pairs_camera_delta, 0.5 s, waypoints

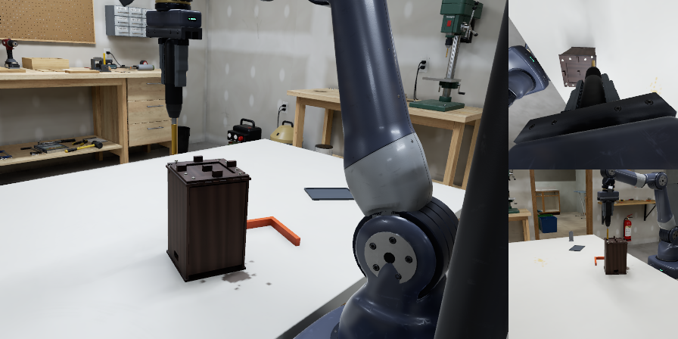R -152 -170 783, -5 96 29, -71 -24 66, 33. Base. Camera 436, 6 -96 -29

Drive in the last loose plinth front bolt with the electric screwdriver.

position x=+4 y=+10 z=+3 rotation rx=+0.0 ry=+0.1 rz=+0.0 grip=-33 | base forward=+0 left=+0 turn_left=+0.0
